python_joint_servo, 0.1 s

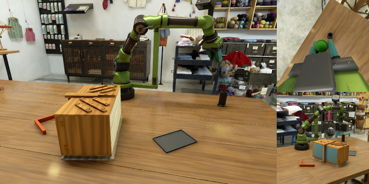R joints -40 40 63 71 -32 73 -62, 32 551 277, -40 40 -82, 72 69 -2, 35. Camera 1021 324 400, -93 -19 -33, -21 98 1
arm.servo_j([-0.700, 0.701, 1.094, 1.244, -0.558, 1.268, -1.087])
arm.gripper.move(0.035)

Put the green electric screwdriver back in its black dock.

arm.servo_j([-0.873, 0.806, 1.011, 1.069, -0.627, 1.289, -1.066])
arm.gripper.move(0.025)
